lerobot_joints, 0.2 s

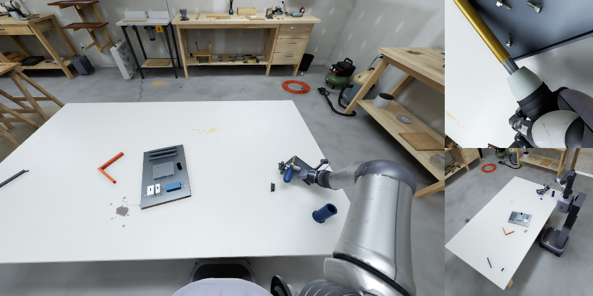R joints 99 40 -3 69 -107 71 -137, 540 -284 831, 65 72 24, -1 32 -95, 0, tips 14 56 98, 18 60 104, 4 32 101, -10 45 101. Torso joints 752. Base. Head 0 50. Camera 129 -3 1421, 65 0 -76, 0 -100 0
{"j1.pos": 99.1, "j2.pos": 40.0, "j3.pos": -2.9, "j4.pos": 69.2, "j5.pos": -107.5, "j6.pos": 70.8, "j7.pos": -136.9, "grip.pos": 0, "thumb_x.pos": 14.4, "thumb_y.pos": 56.3, "thumb_z.pos": 97.5, "index_x.pos": 18.0, "index_y.pos": 60.4, "index_z.pos": 104.4, "middle_x.pos": 4.2, "middle_y.pos": 31.6, "middle_z.pos": 101.2, "ring_x.pos": -10.4, "ring_y.pos": 44.7, "ring_z.pos": 100.7, "t1.pos": 751.7, "forward.pos": 0.0, "left.pos": 0.0, "turn_left.pos": 0.0, "pan.pos": -0.1, "tilt.pos": 49.6}

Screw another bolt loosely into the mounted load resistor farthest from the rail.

{"j1.pos": 97.5, "j2.pos": 40.8, "j3.pos": -1.5, "j4.pos": 67.6, "j5.pos": -106.6, "j6.pos": 72.4, "j7.pos": -137.0, "grip.pos": 0, "thumb_x.pos": 16.8, "thumb_y.pos": 67.6, "thumb_z.pos": 90.2, "index_x.pos": 17.2, "index_y.pos": 52.5, "index_z.pos": 102.6, "middle_x.pos": 4.3, "middle_y.pos": 28.8, "middle_z.pos": 99.5, "ring_x.pos": -10.4, "ring_y.pos": 43.8, "ring_z.pos": 100.5, "t1.pos": 751.8, "forward.pos": 0.0, "left.pos": -0.2, "turn_left.pos": 0.0, "pan.pos": 0.0, "tilt.pos": 49.6}
